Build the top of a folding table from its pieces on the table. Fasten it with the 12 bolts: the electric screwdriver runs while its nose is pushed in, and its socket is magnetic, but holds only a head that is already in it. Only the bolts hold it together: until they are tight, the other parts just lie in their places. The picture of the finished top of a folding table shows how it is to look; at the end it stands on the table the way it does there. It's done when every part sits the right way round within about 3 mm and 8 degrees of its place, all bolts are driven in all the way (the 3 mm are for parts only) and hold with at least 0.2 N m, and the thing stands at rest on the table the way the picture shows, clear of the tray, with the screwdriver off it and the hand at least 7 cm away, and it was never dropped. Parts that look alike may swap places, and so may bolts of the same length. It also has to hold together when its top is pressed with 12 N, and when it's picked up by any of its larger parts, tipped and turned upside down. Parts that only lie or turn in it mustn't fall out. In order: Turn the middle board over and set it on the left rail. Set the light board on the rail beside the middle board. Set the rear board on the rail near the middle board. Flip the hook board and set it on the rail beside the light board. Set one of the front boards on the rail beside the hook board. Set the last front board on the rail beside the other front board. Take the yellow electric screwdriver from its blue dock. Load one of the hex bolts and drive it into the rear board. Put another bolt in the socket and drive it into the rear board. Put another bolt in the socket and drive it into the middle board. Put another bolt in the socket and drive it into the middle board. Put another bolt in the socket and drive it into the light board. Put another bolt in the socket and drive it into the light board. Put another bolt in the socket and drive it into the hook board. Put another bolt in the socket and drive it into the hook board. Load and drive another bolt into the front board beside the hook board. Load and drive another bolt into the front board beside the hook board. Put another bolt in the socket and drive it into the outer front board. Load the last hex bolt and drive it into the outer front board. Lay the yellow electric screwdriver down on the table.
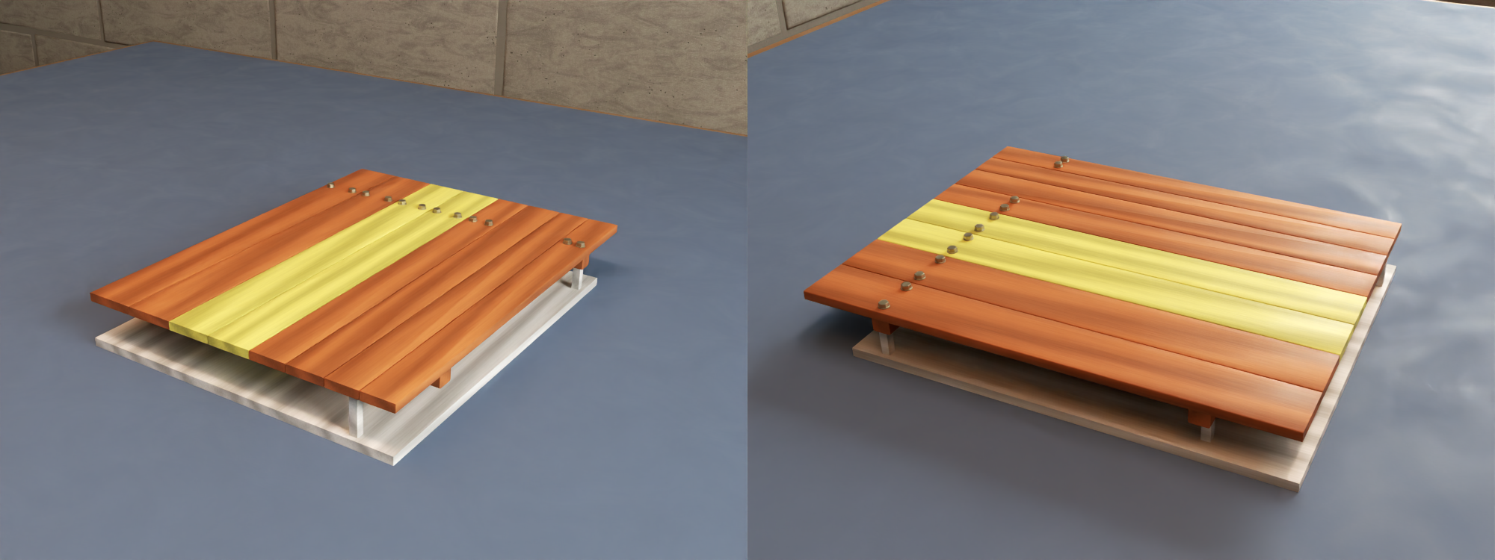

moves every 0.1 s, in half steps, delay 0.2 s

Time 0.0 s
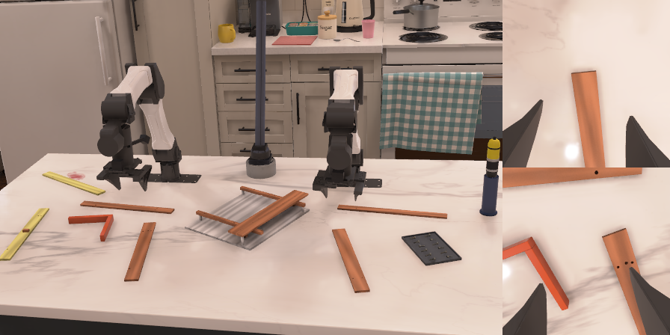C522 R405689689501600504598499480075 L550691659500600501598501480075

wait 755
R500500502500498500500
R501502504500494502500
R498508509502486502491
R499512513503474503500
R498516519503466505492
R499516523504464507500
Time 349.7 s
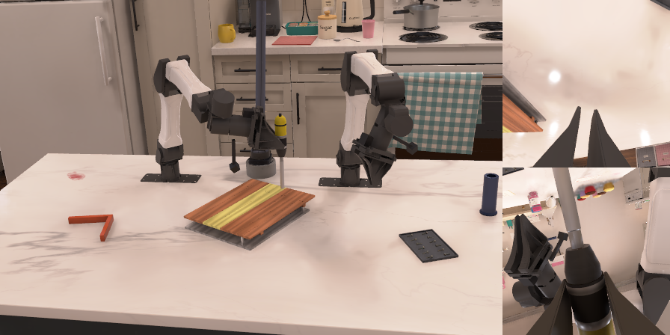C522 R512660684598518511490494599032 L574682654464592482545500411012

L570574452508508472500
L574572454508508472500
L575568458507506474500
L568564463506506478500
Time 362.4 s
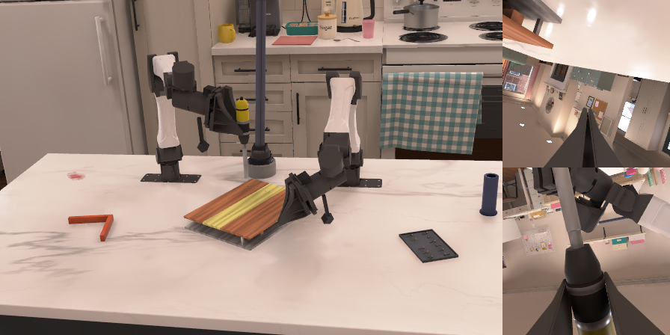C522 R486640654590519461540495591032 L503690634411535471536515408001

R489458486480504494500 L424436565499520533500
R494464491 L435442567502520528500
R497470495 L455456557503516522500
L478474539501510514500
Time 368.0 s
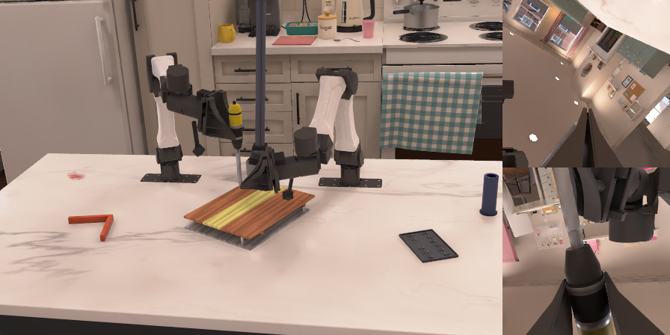C522 R483642650588519456545496589032 L482672655401505489512544411001

R498462500487500497500 L492490502497500503500
R496464499 L502488500
R500466502 L509486502
R498468500487500499500 L500486508
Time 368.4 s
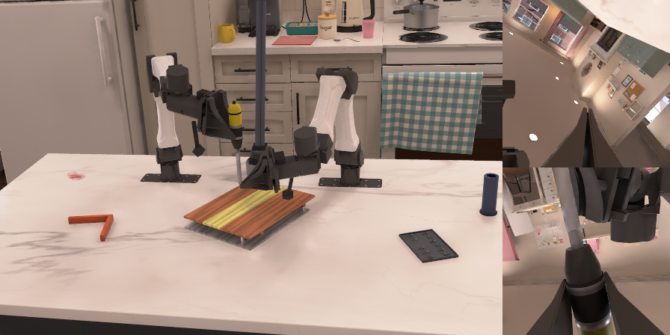C522 R483641650588518456545496589032 L482672655401505489512544411001

R495470497489500498500 L491484508495500503500
R500468498 L497482505493500504500
R500468498 L501480506489500504500
L500480502476500503500
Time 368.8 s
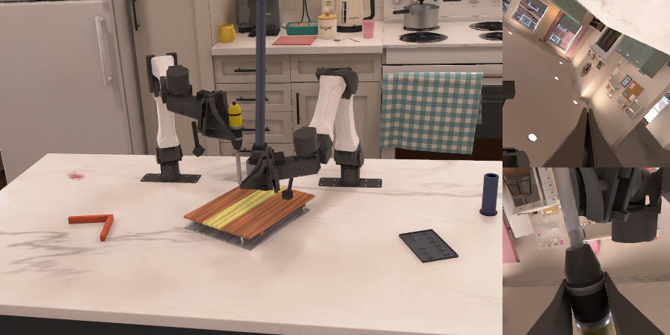C522 R483642650588519456545495589032 L482672656401505489512544411001

R497470497487500499500 L498480498463500500500
R497472495 L500480498454500497500
L502480498453500498500
R499470496487504499500 L502478498459498500500
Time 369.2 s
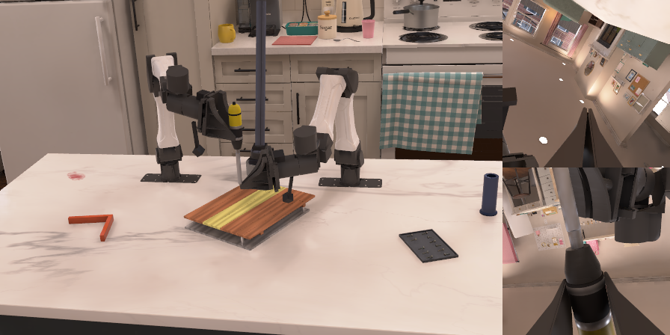C522 R483642651588519457545495589032 L482672656401505488513531406001

R499472494489506498500 L500476498467496501500
R494474493489508498500 L500474498472496502500
R494472493487508499500 L498474498472496504500
R494472493487510499500 L498472498478494505500
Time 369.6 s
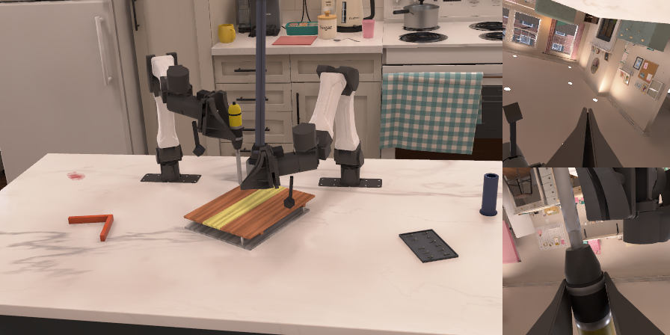C522 R483642651588519456546495589032 L482672655401506484517510402001

R494472493487510499500 L500472498487492505500
R495472495487502499500 L501476496491502504500
R495472497487490499500 L503482493492514502500
R500470500489482498500 L500482498492522502500
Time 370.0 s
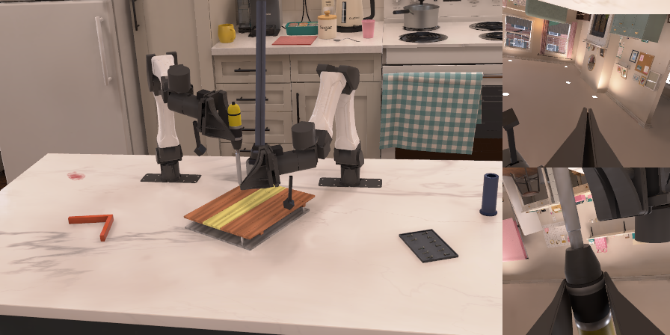C522 R483642650586519452550495587032 L482672655402505479521504402001

R500472498489480498500 L500484498492522502500
R500476498489480498500 L500488498492520502500
R500478498489480498500 L497492497494522501500
R499478496491478498500 L497492497496522499500
